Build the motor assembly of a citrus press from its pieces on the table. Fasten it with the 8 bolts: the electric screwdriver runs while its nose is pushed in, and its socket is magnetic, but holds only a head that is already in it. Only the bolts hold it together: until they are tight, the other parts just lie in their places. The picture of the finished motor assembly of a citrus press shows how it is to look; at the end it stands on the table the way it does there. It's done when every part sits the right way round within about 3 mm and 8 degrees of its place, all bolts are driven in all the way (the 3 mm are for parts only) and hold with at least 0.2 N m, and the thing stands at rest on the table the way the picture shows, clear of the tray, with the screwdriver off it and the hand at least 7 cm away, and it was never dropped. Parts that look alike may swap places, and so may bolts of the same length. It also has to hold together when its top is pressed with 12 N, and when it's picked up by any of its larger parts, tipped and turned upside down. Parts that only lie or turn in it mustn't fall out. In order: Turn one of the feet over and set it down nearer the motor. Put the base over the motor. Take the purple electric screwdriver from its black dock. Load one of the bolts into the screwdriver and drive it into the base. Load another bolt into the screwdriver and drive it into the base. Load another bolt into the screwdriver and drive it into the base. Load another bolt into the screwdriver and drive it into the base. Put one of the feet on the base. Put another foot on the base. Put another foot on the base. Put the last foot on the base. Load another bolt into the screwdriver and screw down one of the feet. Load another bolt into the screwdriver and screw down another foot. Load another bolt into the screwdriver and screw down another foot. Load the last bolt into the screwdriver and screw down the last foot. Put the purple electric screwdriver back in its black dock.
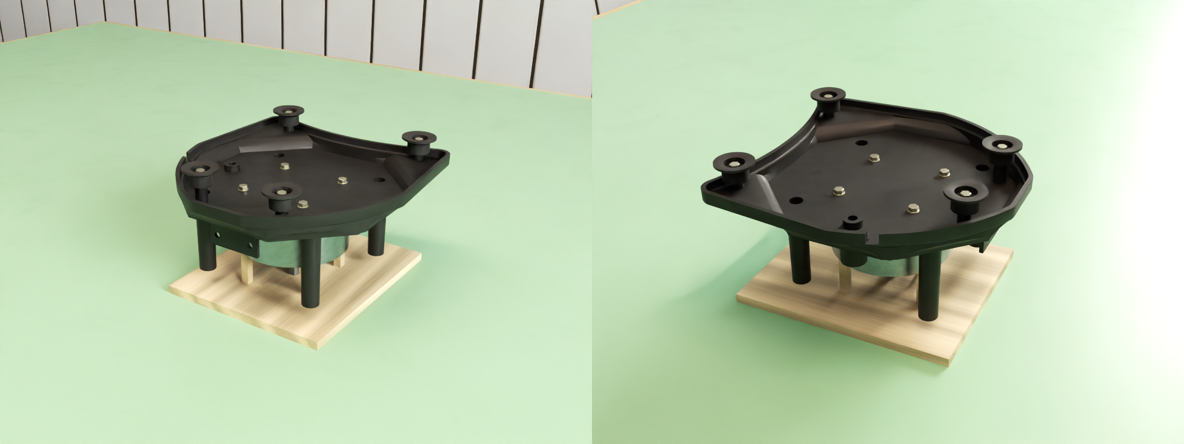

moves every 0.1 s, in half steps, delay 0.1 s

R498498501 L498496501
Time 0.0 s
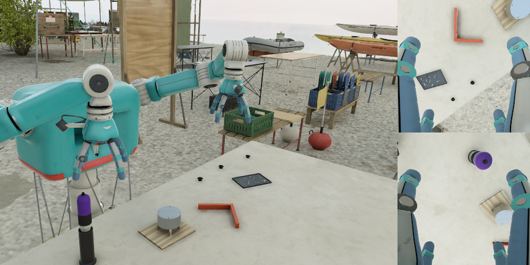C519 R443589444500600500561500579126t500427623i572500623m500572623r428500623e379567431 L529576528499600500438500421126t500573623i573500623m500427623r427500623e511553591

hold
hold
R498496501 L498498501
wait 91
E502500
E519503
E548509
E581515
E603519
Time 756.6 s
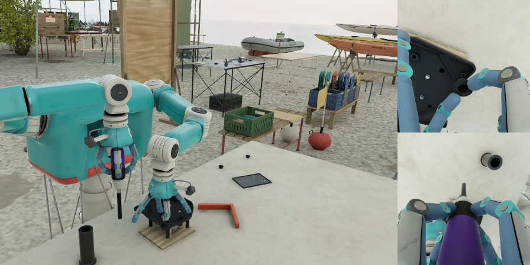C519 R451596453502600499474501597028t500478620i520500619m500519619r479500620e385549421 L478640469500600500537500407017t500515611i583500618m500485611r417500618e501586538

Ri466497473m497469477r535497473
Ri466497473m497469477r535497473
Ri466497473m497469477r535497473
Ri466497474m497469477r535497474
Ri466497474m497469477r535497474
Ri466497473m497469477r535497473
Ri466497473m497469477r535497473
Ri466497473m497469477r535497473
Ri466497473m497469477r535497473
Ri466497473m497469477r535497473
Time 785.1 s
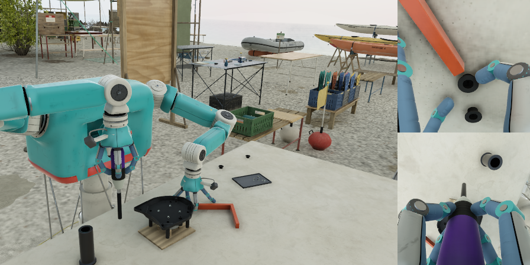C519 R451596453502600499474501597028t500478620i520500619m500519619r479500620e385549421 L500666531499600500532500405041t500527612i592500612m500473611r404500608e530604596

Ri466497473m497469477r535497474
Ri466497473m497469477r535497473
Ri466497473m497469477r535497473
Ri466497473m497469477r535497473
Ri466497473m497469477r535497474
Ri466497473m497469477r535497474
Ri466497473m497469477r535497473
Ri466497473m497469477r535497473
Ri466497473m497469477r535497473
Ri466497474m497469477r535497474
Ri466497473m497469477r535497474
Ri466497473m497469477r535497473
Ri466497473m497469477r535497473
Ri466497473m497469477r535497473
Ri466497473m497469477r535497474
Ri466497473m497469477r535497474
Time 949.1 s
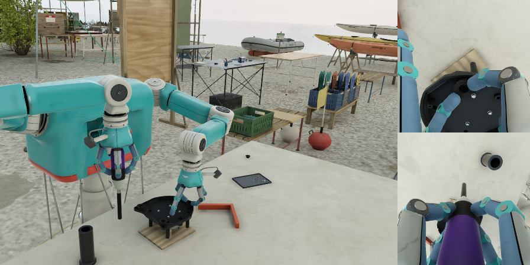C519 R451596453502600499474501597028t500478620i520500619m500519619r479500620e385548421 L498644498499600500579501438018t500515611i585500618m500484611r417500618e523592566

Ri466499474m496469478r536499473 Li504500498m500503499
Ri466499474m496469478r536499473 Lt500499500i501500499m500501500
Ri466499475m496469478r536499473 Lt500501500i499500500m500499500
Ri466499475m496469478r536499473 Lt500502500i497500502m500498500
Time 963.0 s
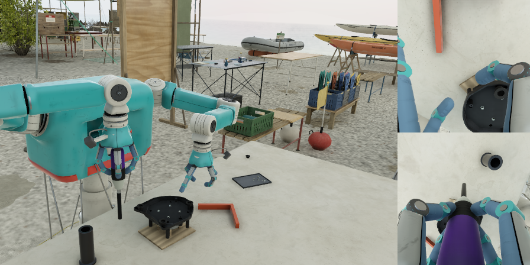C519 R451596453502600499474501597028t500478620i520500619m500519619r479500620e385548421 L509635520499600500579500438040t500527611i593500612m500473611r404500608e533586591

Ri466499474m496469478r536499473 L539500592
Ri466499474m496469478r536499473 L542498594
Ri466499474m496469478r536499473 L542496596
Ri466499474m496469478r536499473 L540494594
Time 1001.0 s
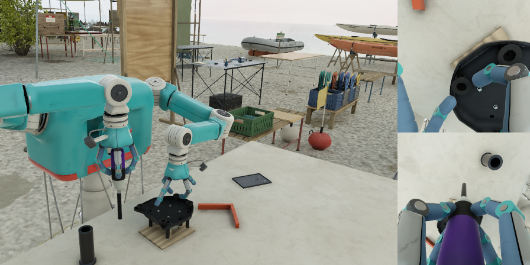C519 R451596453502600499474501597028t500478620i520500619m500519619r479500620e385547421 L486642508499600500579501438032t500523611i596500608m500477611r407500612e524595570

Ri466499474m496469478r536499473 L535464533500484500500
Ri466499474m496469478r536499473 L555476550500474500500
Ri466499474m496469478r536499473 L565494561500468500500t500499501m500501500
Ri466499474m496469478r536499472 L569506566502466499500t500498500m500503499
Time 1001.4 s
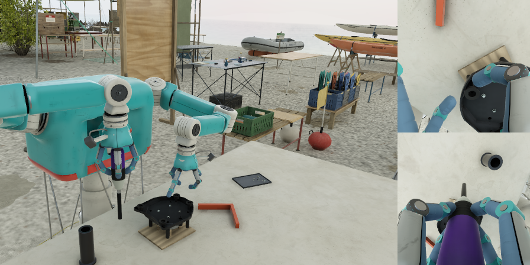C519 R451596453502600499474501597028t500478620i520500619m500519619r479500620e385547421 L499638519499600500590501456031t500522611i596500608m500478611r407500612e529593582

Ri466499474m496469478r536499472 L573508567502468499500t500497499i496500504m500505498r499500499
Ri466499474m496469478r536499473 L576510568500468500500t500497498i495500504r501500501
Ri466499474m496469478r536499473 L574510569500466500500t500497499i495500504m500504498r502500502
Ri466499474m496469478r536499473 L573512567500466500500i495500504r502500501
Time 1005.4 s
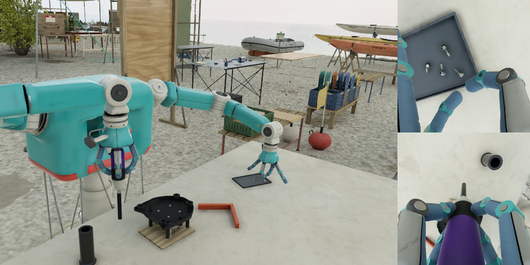C519 R451596453502600499474501597027t500478620i520500619m500519619r479500620e385547421 L581661589499600500566501575011t500512611i590500614m500488611r406500611e527591634

Rm496469478r536499473 Li504500497r497500497
Rm496469478r536499473 Lr497500497
Rm496468478r536499473
Rm496468478r536499473 Li503500497
Rm496468478r536499473 Li503500497
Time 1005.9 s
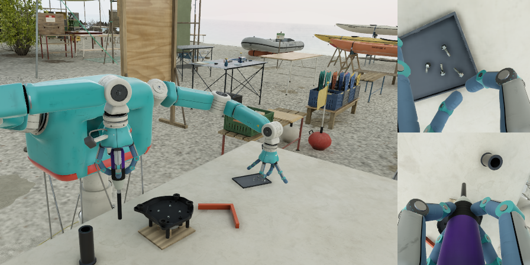C519 R451596453502600499474501597028t500478620i520500619m500519620r479500620e385547421 L581661589499600500566501575011t500512611i593500611m500488611r407500611e527591634

Ri466499474m496468477 Li503500497
Ri466499474m496468477
Ri466499474m496468477
Ri466499474m496468477
Ri466499474m496468477
Ri466499474m496468477
Ri466499474m496468477
Ri466499474m496468477
Ri466499474m496468477
Ri466499474m496468477
Ri466499474m496468477
Ri466499474m496468477
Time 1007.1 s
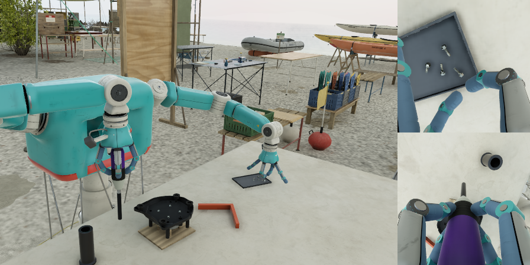C519 R451596453502600499474501597028t500478620i520500619m500519620r479500620e385547421 L581661589499600500566501575011t500512611i593500611m500488611r407500611e527591634

Ri466499474m496468477
Ri466499474m496468477r536499473
Ri466499474m496468476
Ri466499474m496468476
Ri466499474m496468476
Rm496468477
Ri466499474m496468476
Rm496468476
Rm496468476
Rm496468476
Rm496468476
Rm496468476
Rm496468476
Rm496468476
Rm496468476
Rm496468476
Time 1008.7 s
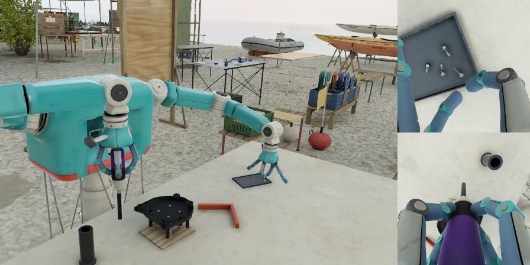C519 R451596453502600499474501597028t500478620i520500619m500519620r479500620e385547421 L581661589499600500566501575011t500512611i593500611m500488611r407500611e527591634

Rm496468476
Rm496468476
Rm496468476
Rm496468476
Rm496468476
Rm496468476
Rm496468476
Rm496468476
Rm496468476
Rm496468476
Rm496468476
Rm496468476
Rm496468476
Rm496468476
Rm496468476
Rm496468476
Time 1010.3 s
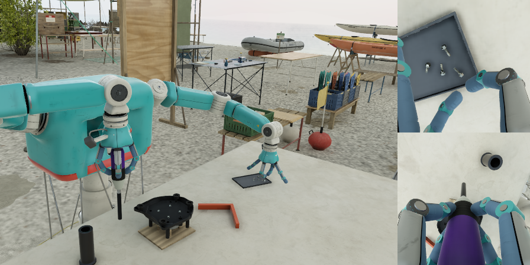C519 R451596453502600499474501597028t500478620i520500619m500519620r479500620e385547421 L581661589499600500566501575011t500512611i593500611m500488611r407500611e527591634

Rm496468476
Rm496468476
Rm496468476
Rm496468476
Rt499523486m496468476
Rm496468476
Rm496468476
Rm496468476
Rm496468476
Rm496468476
Rm496468476
Rm496468476
Rm496468476
Rm496468476
Rm496468476
Rm496468476
Rm496468476
Rm496468476
Rm496468476
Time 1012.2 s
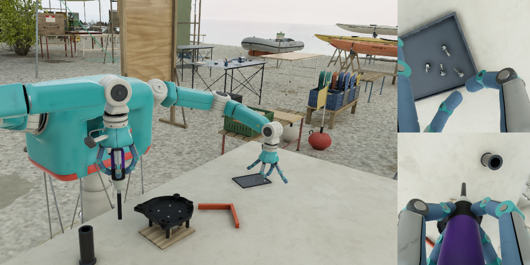C519 R451596453502600499474501597028t500478620i520500619m500519620r479500620e385547421 L581661589499600500566501575011t500512611i593500611m500488611r407500611e527591634

Rm496468476
Rm496468476
Rm496468476
Rm496468476
Rm496468476
Rm496468476
Rm496468476
Rm496468476
Rm496468476
Rm496468476
Rm496468476
Rm496468476
Rm496468476
Rm496467475
Rm496467475
Rm496468475
Rm496468475
Rm496468476
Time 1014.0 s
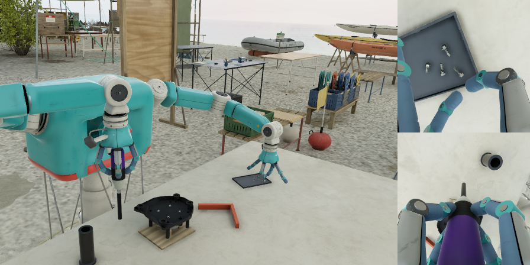C519 R451596453502600499474501597028t500478620i520500619m500519619r479500620e385547421 L581661589499600500566501575011t500512611i593500611m500488611r407500611e527591634

Rm496468476
Rm496468476
Rm496468476
Rm496468476
Rm496468476
Rm496468476
Rm496468476
Rm496468476
Rm496468476
Rm496468476
Rm496468476
Rm496468476
Rm496468475
Rm496468475
Rm496468475
Rm496468476
Rm496468476
Rm496468475
Rm496468475
Rm496468475
Rm496468476
Rm496468476
Rm496468475
Rm496468475
Rm496468475
Rm496468475
Rm496468475r536500472
Rm496468475
Rm496468476
Rm496468476
Rm496468475
Rm496468475
Rm496468475
Rm496468475
Rm496468475
Rm496468475
Rm496468475
Rm496468475
Rm496468475
Rm496468475
Rm496468475
Rm496468475
Rm496468475
Rm496468475
Rm496468475
Rm496468475
Rm496468475
Rm496468475
Rm496468475
Rm496468475
Rm496468475
Rm496468475
Rm496468475
Rm496468475
Rm496468475
Rm496468475
Rm496468475
Rm496468475
Rm496468475
Rm496468475
Rm496468475
Rm496468475
Rm496468475
Rm496468475
Rm496468475
Rm496468475
Rm496468475
Rm496468475
Rm496468475
Rm496468475
Rm496468475
Rm496468475
Rm496468475
Rm496468475
Rm496468475
Rm496468475
Rm496468475
Rm496468475
Rm496468475
Rm496468475
Rm496468475
Rm496468475
Rm496468475
Rm496468475
Rm496468475
Rm496468475
Rm496468475
Rm496468475
Rm496468475
Rm496468475
Rm496468475
Rm496468475
Rm496468475
Rm496468475
Rm496468475
Rm496468475
Rm496468475
Rm496468475
Rm496468475
Rm496468475
Rm496468475
Rm496468475
Rm496468475
Rm496468475
Rt499523487m496468476
Rm496468476 L497498503
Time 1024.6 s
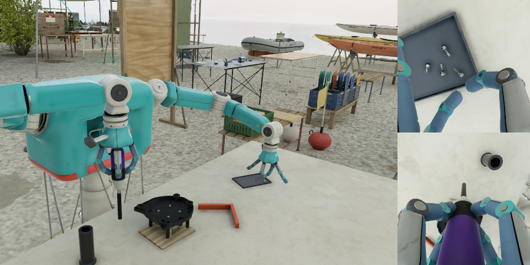C519 R451596453502600499474501597028t500478620i520500619m500519619r479500620e385547421 L581661589499600500566501575011t500512611i593500611m500488611r407500611e527591634

Rm496468475 L495502506
Rm496468476 L492508507500502500500
Rm496468476 L490516509
Rt499523486m496468476 L490520509499502498500
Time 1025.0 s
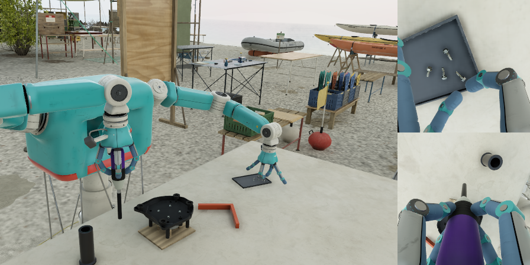C519 R451596453502600499474501597028t500478620i520500619m500519619r479500620e385547421 L580663590499600500567501574011t500512611i593500611m500488611r407500611e526592635

Rm496468476 L492522507499502498500
Rm496468476 L495518504
Rm496468476 L498512501
Rm496468476 L500506500
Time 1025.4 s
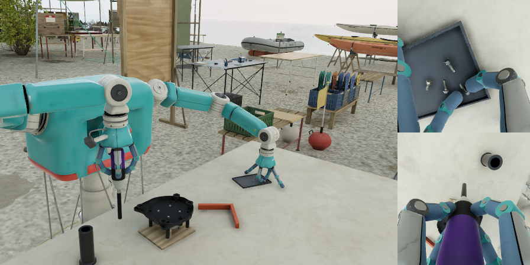C519 R451596453502600499474501597028t500478620i520500619m500519619r479500620e385547421 L579668591500600499568500574010t500512610i593500611m500488611r407500611e525593636

Rm496468476
Rm496468476
Rm496468476 Lt500499501m500502500
Rm496468476 Lt500496501m500504500
Rm496468476
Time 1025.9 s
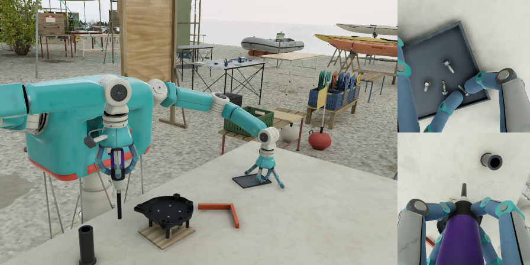C519 R450596453502600499474501597028t500478620i520500619m500519619r479500620e385547421 L579668591500600500568500574005t500509610i593500611m500491610r406500611e525593636

Rm496468476 Lt500496501m500504501
Rm496468476 Lt500496501m500504501
Rm496468476 Lt500496501m500504501
Rm496468476 Lt500500499m500501499
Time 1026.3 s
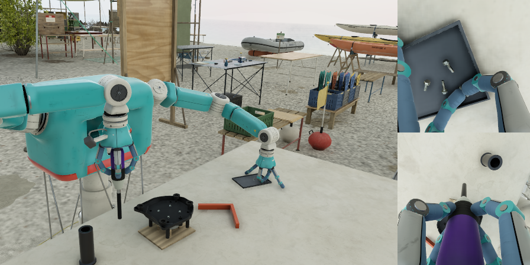C519 R450596453502600499474501597028t500478620i520500619m500519619r479500620e385547421 L579668591500600499568500574000t500505611i593500611m500494611r406500611e525593636

Rm496468476 Lt500499498i501500499m500504497r499500499
Rm496468476 Li498500501m500504496r502500502
Rm496468476 Lt500498499i497500503r503500503
Rm496468476 Li497500502m500504498r503500503
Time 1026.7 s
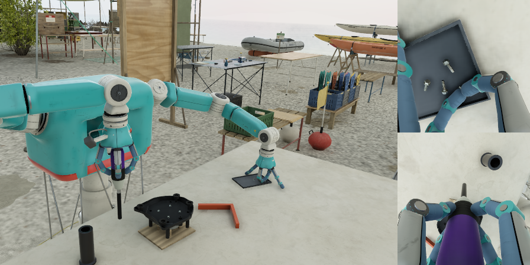C519 R451596453502600499474501597028t500478620i520500619m500519619r479500620e385547421 L579668591500600499568500574000t500506610i591500613m500494610r409500613e525594636

Rm496468476 Lr503500502
Rm496468476 L497500503i497500502
Rm496468476 L497490503i495500504
Rm496468476 L499480503i494500504r501500500
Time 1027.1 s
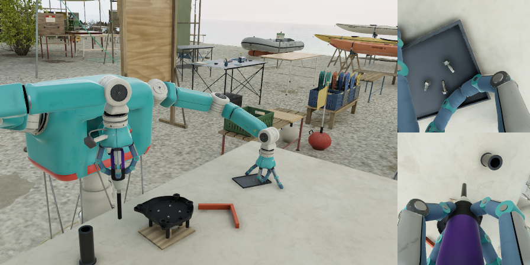C519 R451596453502600499474501597028t500478620i520500619m500519619r479500620e385547421 L579667591500600500568500574000t500506610i588500615m500495610r413500616e525593636

Rm496468476 L500470500i496500503
Rm496468476 L498466501i499500500
Rm496468476 L499476503i499500500
Rm496468476 L499488503
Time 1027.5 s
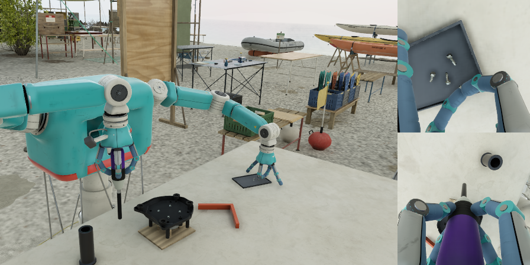C519 R451596453502600499474501597028t500478620i520500619m500519619r479500620e385547421 L579662591500600499568500574000t500506610i584500617m500495611r416500618e525591637

Rm496468476 Li497500502
Rm496468476 Li497500502m500504497
Rm496468476
Rm496468476
Rm496468476
Rm496468476
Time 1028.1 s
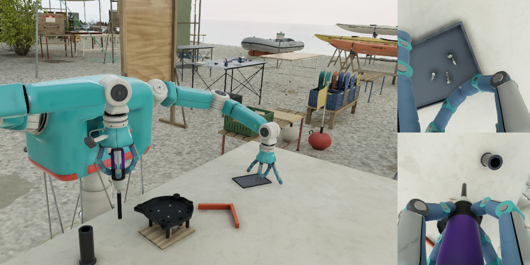C519 R451596453502600499474501597028t500478620i520500619m500519619r479500620e385547421 L579662591500600499568500574000t500505611i582500619m500494611r416500618e525590637

Rm496468476
Rm496468476
Rm496468476
Rm496468476
Rm496468476
Rm496468476
Rm496468476
Rm496468476
Rm496468476
Rm496468476
Rm496468476
Rm496468476
Rm496468476
Rm496468476 Lt500497499
Rm496468476
Rm496468476
Rm496468476
Rm496468476 Lt500498498
Rm496468476
Rm496468476
Rm496468476
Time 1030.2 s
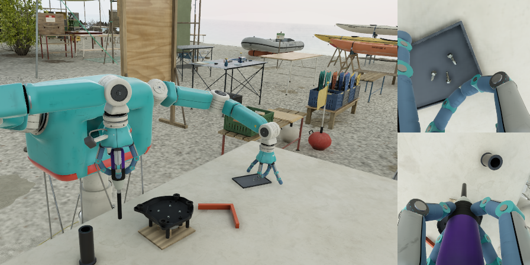C519 R451596453502600499474501597028t500478620i520500619m500519619r479500620e385547421 L579662591500600499568500574000t500505611i582500619m500494611r416500618e525590637

R502496508501498497500m496468476 L495486497499504503500
R510496518503494497500m496468476 L489474493495512504500
R522500529506490494500m496468476 L478456484487524506500
R532504536512486490500m496468476 L464440473478536511500
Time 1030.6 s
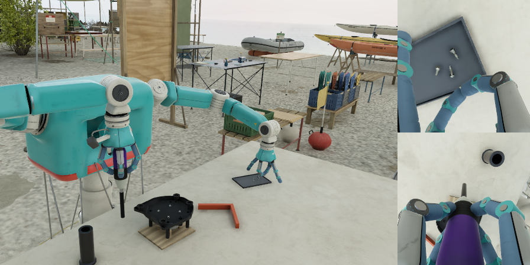C519 R453597456504600502470499596028t500478620i520500619m500519619r479500620e387548421 L577657589497600495574506567000t500505611i582500619m500494611r416500618e525588639

R541506544513482488500m496468476 L450444459472542511500
R547504550514480485500t499524486m496468477 L435462447469546510500
R549502556516478484500m496468477 L425478442469546508500e491494518
R549504556517478486500m496468476 L422484438468544506500
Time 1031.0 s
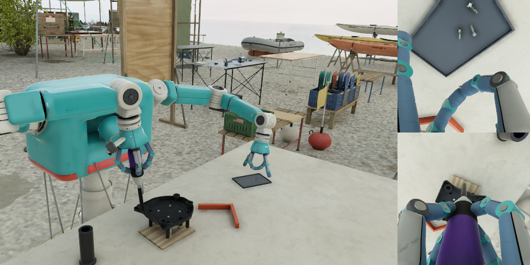C519 R464599467513598514456493590028t500478620i520500619m500519619r479500620e395552422 L563649578486596477590522536000t500505611i582500619m500494611r416500618e523585643

R548504554516478484500m496468476 L421486437466544506500
R551508557518478484500m496468477 L422486438466544506500
R552508559518478484500m496468477 L425484440466542504500
R552510559516478484500m496468477 L425484440465540503500
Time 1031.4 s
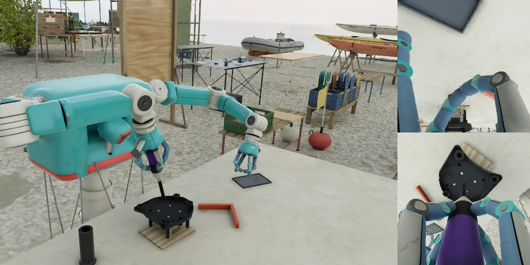C519 R475602479520594529441487580028t500478620i520500619m500519619r479500620e404558424 L547646564472588461595530499000t500505611i582500619m500495611r416500618e522588645

R551508557516478484500m496468477 L423484440461538497500
R551506557516478484500m496468477 L424484438458536494500
R551506557516478484500m496468477 L424484438456534495500
R553508557516478484500m496468477 L422484438458534494500
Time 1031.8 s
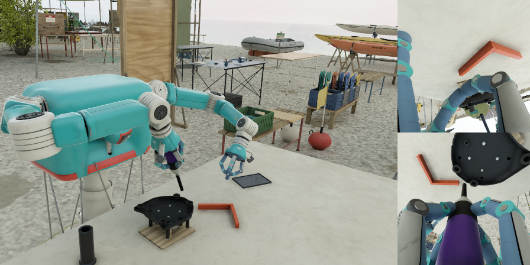C519 R487604492523587544427486567028t500478620i520500619m500519619r479500620e415566428 L530643550462575446591522465000t500505610i582500619m500495611r416500618e520595645

R551504557516480484500m496468477 L423484440458534492500
R547500557515484487500m496468477 L423486442460532494500
R542494554510488491500m496468477 L438488455467524496500
R538488549506492494500m496468477 L461490468478516496500
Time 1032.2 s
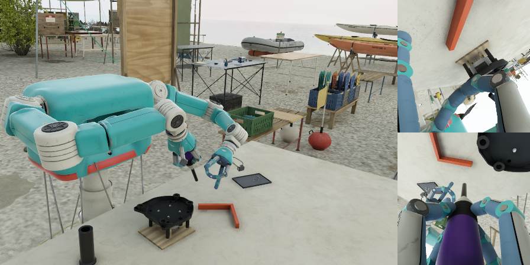C519 R499605505524579556418486555027t500478620i520500619m500519619r479500620e424572436 L514640537451559436581503441000t500505610i582500619m500495611r416500618e518605641

R529486539503494495500t499524485m496468477 L480494483489508497500
R518488530501498497500m496468477 L492496494496504499500
R507490517m496468477
R502494506m496468477
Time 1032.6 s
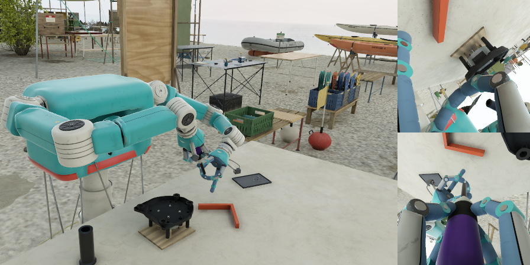C519 R503604511525578557417487554027t500478620i520500619m500519619r479500620e429572441 L512640535449557435579500438000t500505610i582500619m500495611r416500618e518608639

Rm496468477
Rm496468477
Rm496468477 Lt500498499
Rm496468477
Rm496468477
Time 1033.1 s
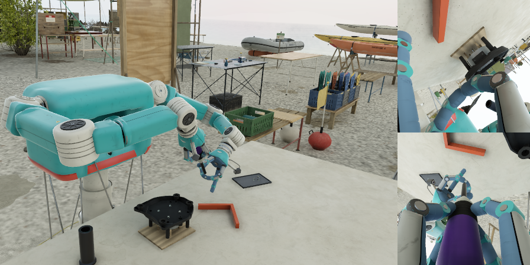C519 R503604511525578557417487554027t500478620i520500619m500519619r479500620e429572441 L512640536449557435579500438000t500505611i582500619m500494611r416500618e518608640

Rm496468477
Rm496468477
Rm496468477
Rm496468477
Rm496468477
Rm496468477
Rm496468477
Rm496468477
Rm496468477
Rm496468477
Rm496468477
Rm496468477
Rm496468477
Ri466499474m496468477
Ri466499474m496468477
Ri466499474m496468477
Ri466499474m496468477
Ri466499474m496468477
Ri466499474m496468477
Ri466499474m496468477
Ri466499474m496468477 Lm500505496
Ri466499474m496469477
Ri466499474m496469477
Ri466499474m496469477
Ri466499474m496468477
Ri466499474m496469477
Ri466499474m496469477
Ri466499474m496469477
Ri466499474m496469477
Ri466499474m496469477
Ri466499474m496469477r535499473
Ri466499474m496469477r535499473
Ri466499474m496469477
Ri466499474m496469477
Ri466499474m496469477
Ri466499474m496469477
Ri466499474m496469477
Ri466499474m496469478r536499473
Ri466499474m496469478r536499473
Ri466499474m496469477
Ri466499474m496469477r535499473
Ri466499474m496469478r535499473
Ri466499474m496469478r535499473
Ri466499474m496469478r535499473
Ri466499474m496469477r535499473
Ri466499474m496469477r535499473
Ri466499474m496469478r535499473
Ri466499474m496469478r535499473
Ri466499474m496469478r535499473
Ri466499474m496469478r535499473
Ri466499474m496469478r535499473
Ri466499474m496469478r535499473
Ri466499474m496469478r535499473
Ri466499474m496469478r535499473
Ri466499474m496469478r535499473
Ri466499474m496469478r535499473
Ri466499474m496469478r535499473
Ri466499474m496469478r535499473
Ri466499474m496469478r535499473
Ri466499474m496469478r535499473
Ri466499474m496469478r535499473
Ri466499474m496469478r535499473
Ri466499474m496469478r535499473
Ri466499474m496469478r535499473
Ri466499474m496469478r535499473
Ri466499474m496469478r535499473
Ri466499474m496469478r535499473
Ri466499474m496469478r535499473
Ri466499474m496469478r535499473
Ri466499474m496469478r535499473
Ri466499474m496469478r535499473
Ri466499474m496469478r535499473
R499494503501502502500i466499474m496469478r535499473
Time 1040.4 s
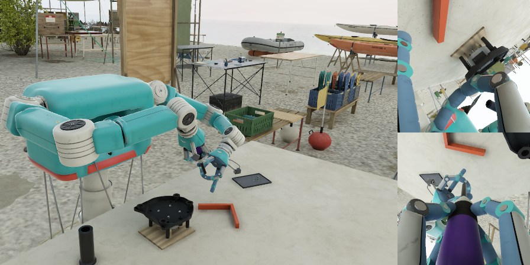C519 R503604511525578557417487554027t500478620i520500619m500519619r479500620e429572441 L512640536449557435579500439000t500505611i582500619m500494611r414500617e518608640

R497498503502508506500i466499474m496469478r535499473
R497504505505516511500i466499474m496469478r535499473
R499510509508528518500i466499474m496469478r535499473
R500516513510536524500i466499474m496469478r535499473
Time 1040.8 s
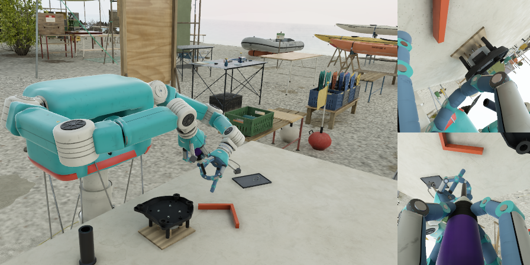C519 R503606512525578557425478563027t500478620i520500619m500519619r479500620e429572441 L512640535449557435579500439000t500505611i582500619m500494611r414500617e518608640

R500516513508530520500i466499474m496469478r535499473
R501512510505518511500i466499474m496469478r535499473
R500508508i466499474m496469478r535499473
R500502506501502502500i466499474m496469478r535499473
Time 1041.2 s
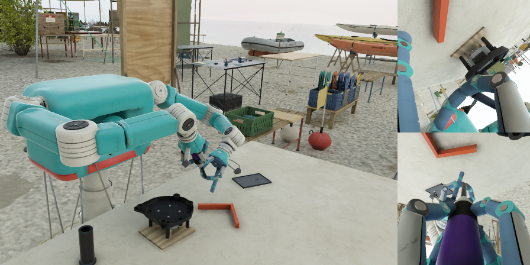C519 R503610514526578557438468572027t500478620i520500619m500519619r479500620e430573442 L512640535449557435579500439000t500505611i582500619m500494611r414500617e518608640

Ri466499474m496469478r535499473
Ri466499474m496469478r535499473
Ri466499474m496469478r535499473
Ri466499474m496469478r535499473
Ri466499474m496469478r535499473
Ri466499474m496469478r535499473
Ri466499474m496469478r535499473
Ri466499474m496469478r535499473
Ri466499474m496469478r535499473
Ri466499474m496469478r535499473
R499494503i466499474m496469478r535499473
Ri466499474m496469478r535499473
Ri466499474m496469478r535499473
